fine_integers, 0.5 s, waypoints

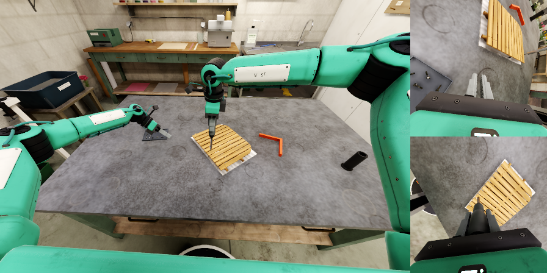R 582 -1 238, 1 0 -100, 100 -7 1, 34. L 691 243 60, -3 -72 -69, -74 -45 50, 9. Base. Camera 139 6 596, 72 4 -69, 5 -100 0
58223,-134,23798,22947,21336,90,3447,69137,24268,6037,21593,-9774,3801,933,0,0,0

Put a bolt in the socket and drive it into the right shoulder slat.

55180,-5910,21014,22964,21354,1,2451,72370,28644,5462,28452,-3039,-167,967,-1,1,-1
